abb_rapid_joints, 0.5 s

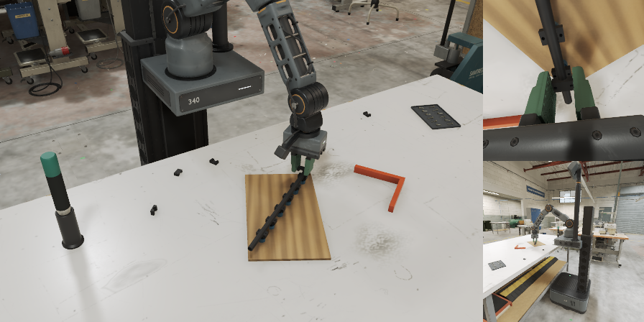R joints -10 50 95 0 35 -112, 540 82 62, 0 0 -100, -85 -53 0, 23. Torso joints 525. Base. Camera 1289 -524 732, -72 41 -57, 50 87 -1
MoveAbsJ [-9.7,49.9,94.7,-0.1,35.5,-112.3], vmax, fine, tool0;
g_MoveTo 22.9;
Set_torso [525.3];
Set_base [0.0,0.0,0.0];

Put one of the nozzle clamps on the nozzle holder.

MoveAbsJ [-9.9,51.9,93.5,-0.1,34.7,-112.1], vmax, fine, tool0;
g_MoveTo 0.0;
